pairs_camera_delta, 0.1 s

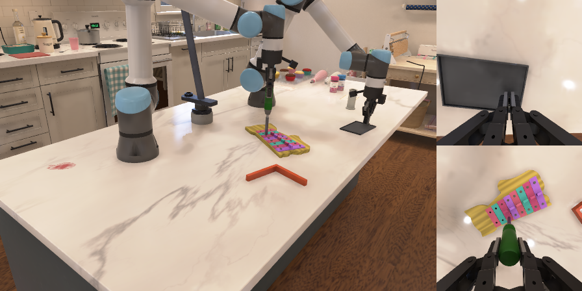R 193 -209 1281, -1 92 39, -11 38 -92, 29. L 660 -118 1507, -4 91 41, 65 -30 70, 3. Camera 516, 1 -92 -39

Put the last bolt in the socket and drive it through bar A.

R: position x=+0 y=+5 z=+2 rotation rx=+0.1 ry=+0.0 rz=+0.0 grip=-29 | L: position x=-3 y=-25 z=-13 rotation rx=-0.8 ry=+0.7 rz=+0.3 grip=-3
